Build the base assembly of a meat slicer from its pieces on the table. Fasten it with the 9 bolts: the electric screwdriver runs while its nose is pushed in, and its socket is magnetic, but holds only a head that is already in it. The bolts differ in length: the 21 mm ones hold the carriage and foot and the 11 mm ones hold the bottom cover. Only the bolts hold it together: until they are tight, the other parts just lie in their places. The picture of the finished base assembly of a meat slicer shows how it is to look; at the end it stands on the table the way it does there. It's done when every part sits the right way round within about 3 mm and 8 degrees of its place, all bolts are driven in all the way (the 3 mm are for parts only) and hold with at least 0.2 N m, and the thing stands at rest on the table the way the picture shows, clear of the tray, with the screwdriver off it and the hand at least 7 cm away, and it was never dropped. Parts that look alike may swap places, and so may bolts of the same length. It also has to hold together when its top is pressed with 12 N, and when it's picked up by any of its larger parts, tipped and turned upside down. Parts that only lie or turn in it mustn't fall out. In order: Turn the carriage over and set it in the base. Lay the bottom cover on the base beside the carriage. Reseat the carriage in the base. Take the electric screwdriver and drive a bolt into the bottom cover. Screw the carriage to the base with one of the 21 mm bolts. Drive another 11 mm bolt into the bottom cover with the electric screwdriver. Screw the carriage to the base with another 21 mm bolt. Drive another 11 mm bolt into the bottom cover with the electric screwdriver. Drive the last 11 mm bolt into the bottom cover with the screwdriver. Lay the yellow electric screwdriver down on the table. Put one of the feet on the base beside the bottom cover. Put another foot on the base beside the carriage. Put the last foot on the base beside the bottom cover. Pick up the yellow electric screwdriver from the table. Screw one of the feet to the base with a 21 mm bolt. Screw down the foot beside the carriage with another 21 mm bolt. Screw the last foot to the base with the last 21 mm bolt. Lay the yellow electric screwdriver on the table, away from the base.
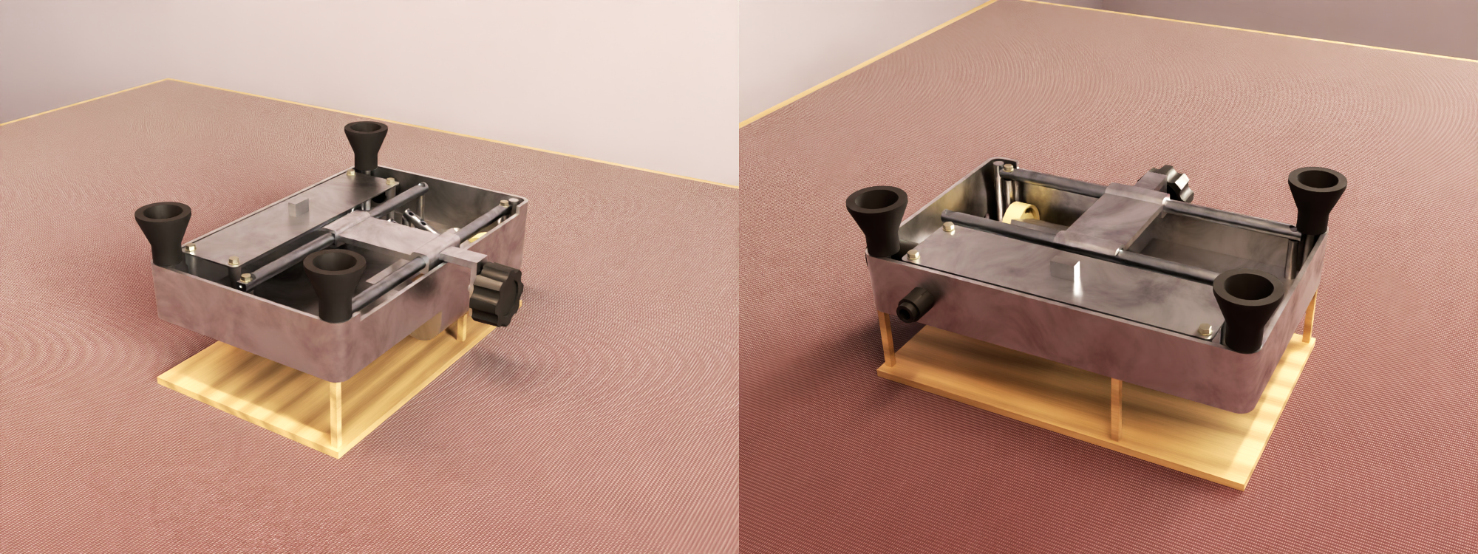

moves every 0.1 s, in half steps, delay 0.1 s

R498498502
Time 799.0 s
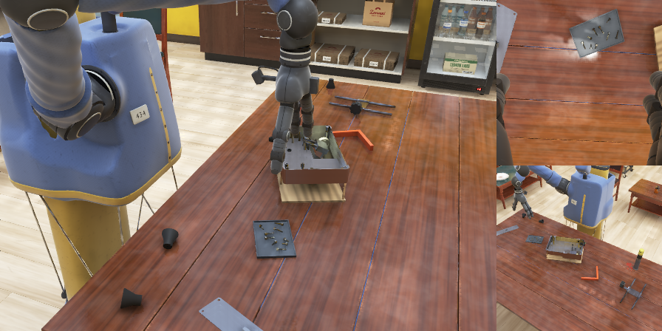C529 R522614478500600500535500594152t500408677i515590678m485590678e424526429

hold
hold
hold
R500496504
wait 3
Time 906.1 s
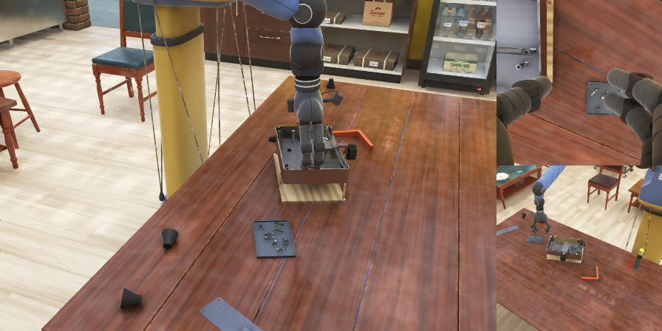C529 R538643519508600500506499400061t500457677i515541678m485541678e438514560

B500458501
B501458501
B501458500
B500457500
B500457501
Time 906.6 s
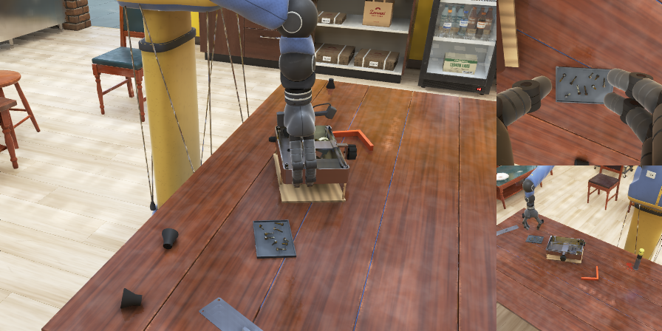C529 R531643498508600500506499400061t500457677i515541678m485541678e430514538

B500458501
B500459500
B500459500
B501460500
B501461501
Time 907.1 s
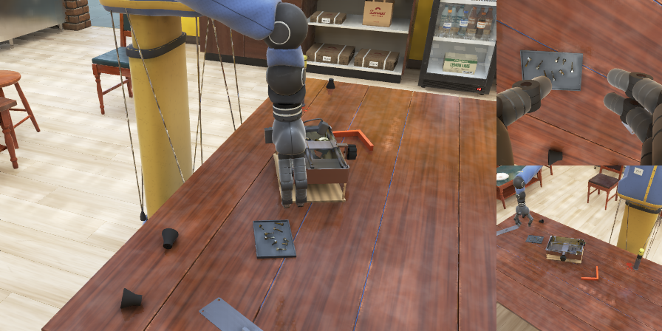C529 R523643477508600500506499400061t500457677i515541678m485541678e423514517

B500462501
B500463500
B500464500
B500465500
B500467501
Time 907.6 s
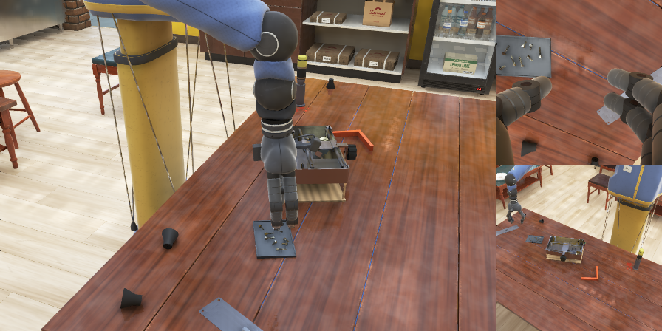C529 R517643457508600500506499400061t500457677i515541678m485541678e416514498

B500469501
B500470500
B501472500
B501474500
B500476500
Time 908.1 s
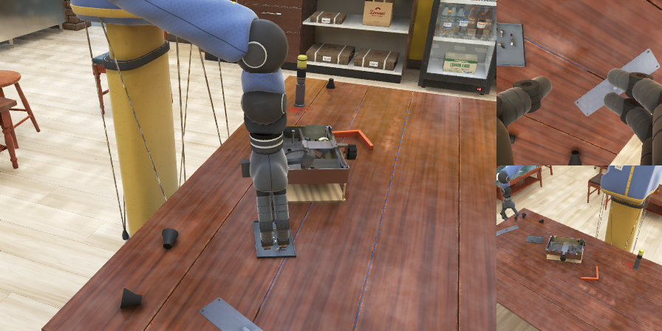C529 R512643442508600500506499400061t500457677i515541678m485541678e411514482

B500478501
B500481501
B500483500
B500484500
B500486500
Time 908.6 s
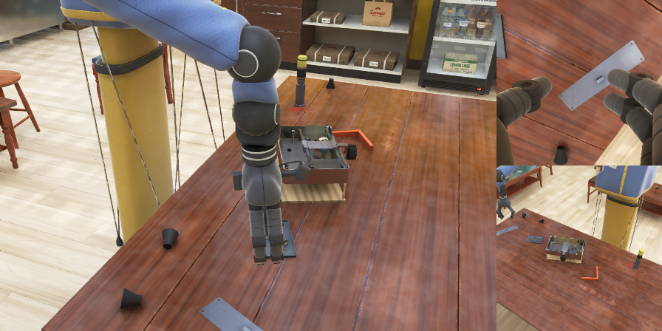C529 R508643431508600500506499400061t500457677i515541678m485541678e407514471

B500489500
B500492500
B500494500
hold
hold
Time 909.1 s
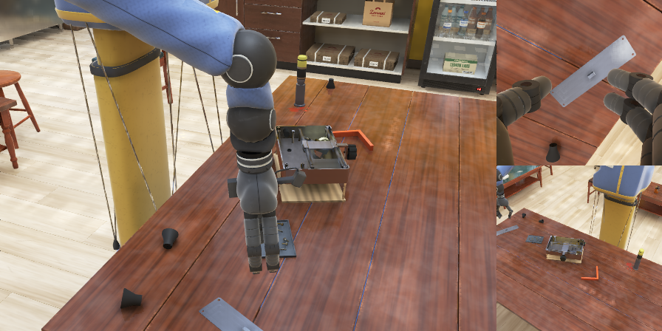C529 R506643426508600500506499400061t500457677i515541678m485541678e406514466

hold
hold
hold
hold
hold
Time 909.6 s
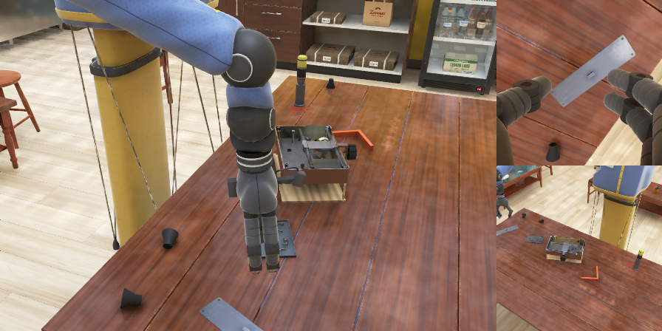C529 R506642426508600500506499400061t500457677i515541678m485541678e406514466

hold
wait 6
Ri500501500m500501500
Rt500492502i500509502m500509502
Rt500475505i500525504m500525504
Rt500462502i500534502m500534502
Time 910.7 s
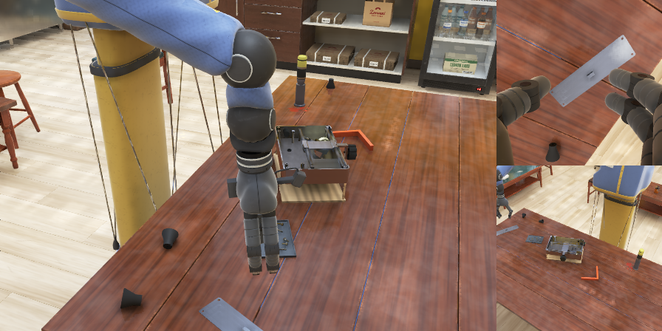C529 R506643426508600500506499400070t500453678i515546679m485546679e406514466

Rt500460498i500534499m500534499
Rt500476496i500528496m500528496
Rt500488497m500516497
Rt500494498m500509498
hold
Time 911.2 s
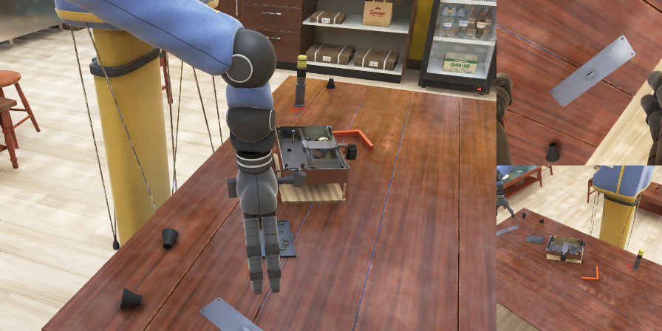C529 R506643426508600500506499400152t500410678i515589679m485589678e406514466

Rt500498499
Rt500501500
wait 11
Rt500502500i500499500m500498500
R498498502500494500500t500503501i500498501m500497501
R498500500500486500500t500508503i500494502m500493502
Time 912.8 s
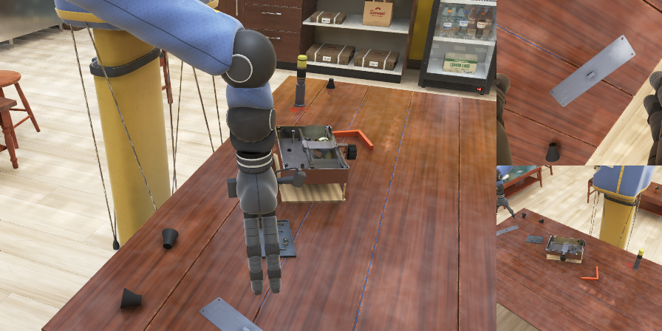C529 R506643426508600500507499400152t500409677i515590678m485590678e406514466

R496504500498476500500t500514505i500489504m500489504
R494506500498468500500t500520505i500484504m500485504
R494508500498466500500t500515503i500488503
R494508500498464500500t500512502i500490502m500490502
R494508500498464500500t500505500i500495500m500495500
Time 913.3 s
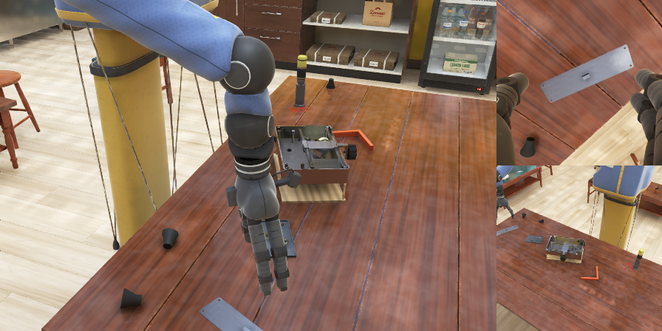C529 R506645425508600501533498405122t500430682i515574683m485574682e406515466

R492508498498464500500t500507500i500494500m500494501
R492508498498464500500t500503498i500497499m500496499
R492510498498462500500t500507498i500494499m500493499
R494510498498462500500i500495498
R494510498498464500500t500509498i500491498m500492498
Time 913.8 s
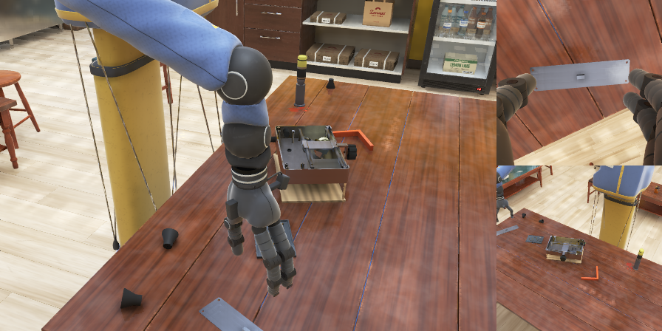C529 R504649424507600502563497423104t500439681i515565682m485565682e407516466

R496510500498464500500t500507498i500493498m500493498
R496510500498464502500t500510497i500491498m500490498e524502498
R496510500498464502500t500508497i500492498m500491498
R494508498498462500500t500512497i500488498m500488498
R492510498498462500500t500514496i500484497m500485497
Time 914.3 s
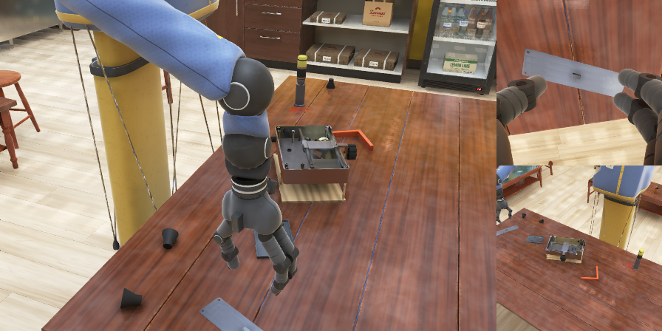C529 R503652423506600503586496449078t500452678i515553679m485552679e410516465

R494512498498464500500t500519496i500481497m500482497
R496512500498464500500t500513497m500486498
R494512500498464500500t500510497i500490498m500489498
R494514500498464500500t500502498i500496498m500496498
R494514498498464500500t500503498i500497498m500497498
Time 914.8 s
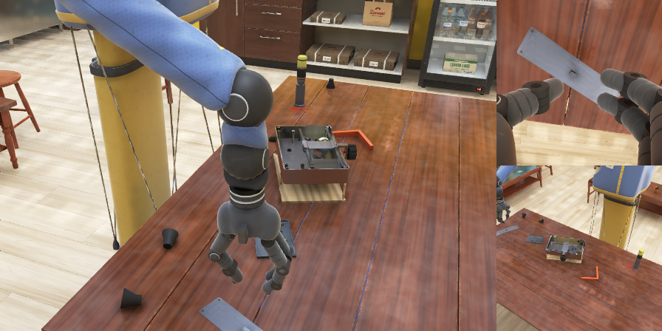C529 R502657422505600503598496482037t500472673i515532676m485531676e412517465

R494512498498464500500t500499499i500500499m500500499
R494512500498462500500t500502498i500499498m500499498
R494512500498462500500t500499499i500501499m500501499
R494512498498464500500t500502498i500499498m500499498e526504502
R494512498498464500500t500499499i500501499m500501499
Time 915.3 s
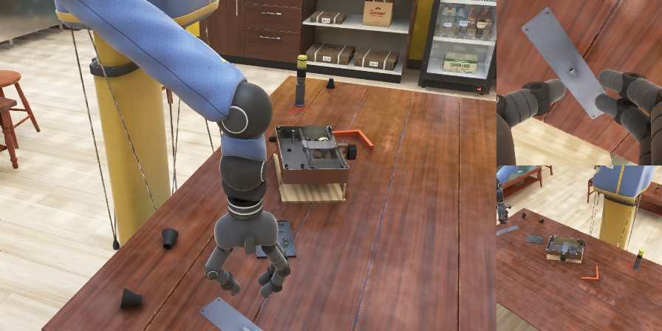C529 R500661421504600504598496517034t500473670i515530673m485530673e414518465

R494512500498464500500t500502498i500498498m500498498
R494514500496464500500t500502498i500498498m500498498
R494510498496464500500t500503497m500498498
R494512498498464500500i500499498m500499498
R494514498498462500500
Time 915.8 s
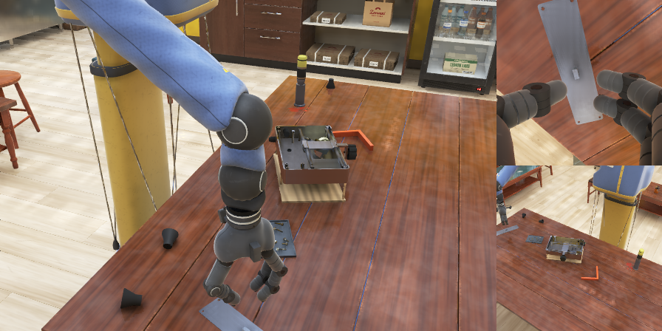C529 R499666420502600503587497549029t500476667i515528671m485528670e417519466

R496514498498462500500t500500499m500500499
R496514498498464502500i500500499m500500499
R494514500498464502500t500500499e526506500
R494514500498464500500m500500499
R494510500498464500500t500499498i500499498m500500498
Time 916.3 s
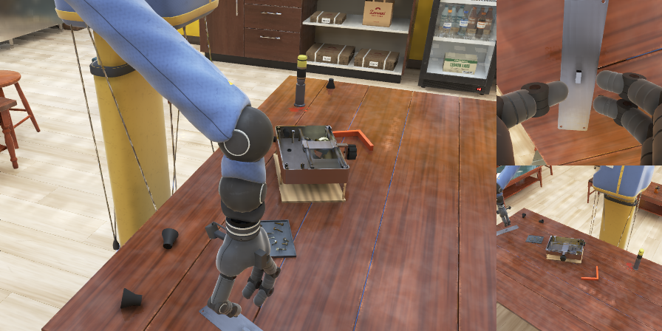C529 R498671419501600502565498576028t500477665i515527669m485527669e421520466

R494510500498466500500t500500498m500499498
R494514500498470500500t500500497i500499497m500499497
R496512498498476500500t500505493i500487487m500487487
R498508500498480500500t500511489m500487488
R498504500498486500500t500499497i500499496m500499496
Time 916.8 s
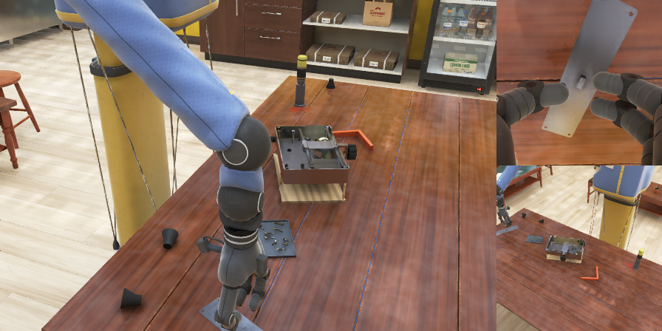C529 R497675418500600501541499591018t500479659i515520660m485520660e423521466

R496500502500492500500t500495501
R496498502t500493504
hold
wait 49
Rt500503500i500499500m500499500
R500508504498498500500t500503499
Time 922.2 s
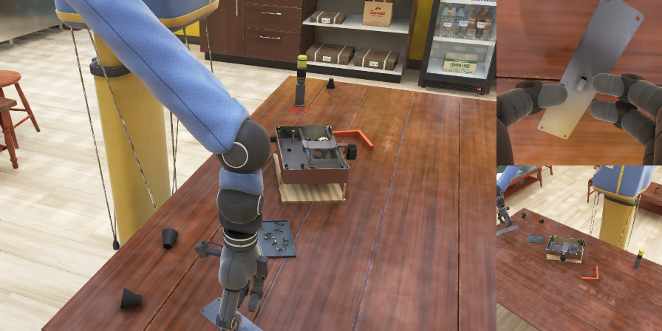C529 R496676418500600501536499593023t500476659i515522660m485522660e423521466

R504526506498496500500t500505498i500497499m500498499
R504534508t500506497i500496498m500496498
R504532506t500506497i500495498m500495498
R500530504
R498526502t500502500m500498500
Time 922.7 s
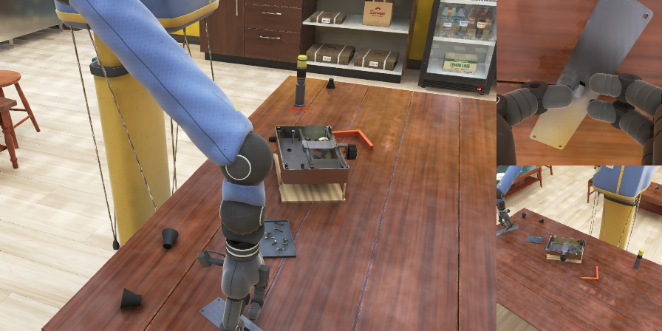C529 R497683419500600501534499594012t500483656i515518658m485519658e427525466

R498518502t500495503i500502502m500502502
hold
hold
Rm500501501
hold
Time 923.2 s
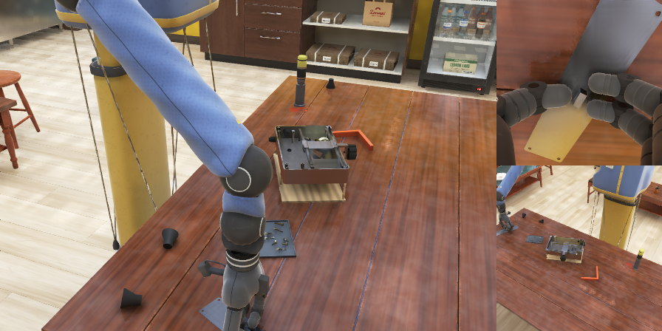C529 R497688418500600500534500594016t500480658i515519660m485519660e429527467

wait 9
R498498502t500501500m500499500
R498502502500500498500t500503499i500498499m500498499
R498504504t500505498i500496498m500496498
R496504504t500506498i500495498m500496498
R498504504
Rt500497502i500501502m500501502
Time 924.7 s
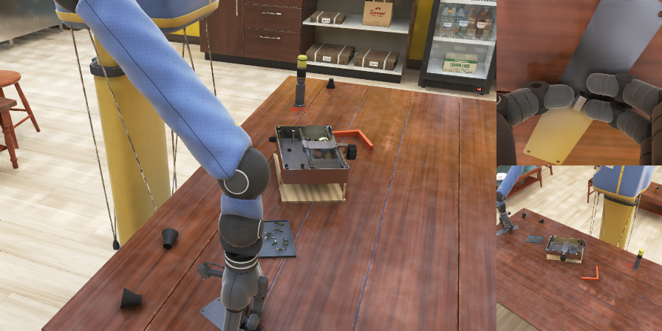C529 R497689419501600500534499594009t500484657i515516658m485516659e429528467

Rm500502502
Rt500495503i500503503
Rt500496502i500503502m500502502
Rt500497502i500503502m500502502
Rt500497502i500504502
hold
